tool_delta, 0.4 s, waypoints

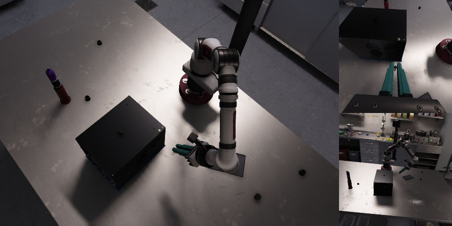R 66 903 352, -53 73 43, 67 5 74, 8. Camera 1078, 4 88 48, 100 -4 0

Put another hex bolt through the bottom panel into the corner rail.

R565431521507538488492
